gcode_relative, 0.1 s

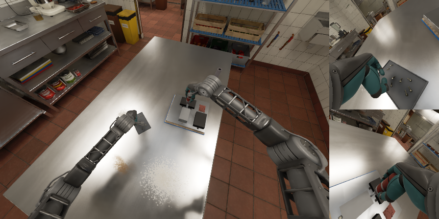R 652 -151 926, -5 0 -100, 98 21 -5, 27, tips 15 26 124, 24 67 125, 6 69 126, -11 43 56. L 555 199 793, 2 0 -100, -99 -16 -2, 2, tips 17 -34 107, 18 -59 108, 6 -44 74, -10 -40 66. Base. Head 1 58. Camera 228 1 1478, 52 1 -85, 1 -100 0

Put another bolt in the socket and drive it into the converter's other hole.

T1 G91 G1 X-0.7 Y0.6 Z0.0 A0.0 B0.0 C0.0 S11.5
T2 G91 G1 X0.0 Y0.0 Z0.0 A0.0 B0.0 C0.0 S1.8
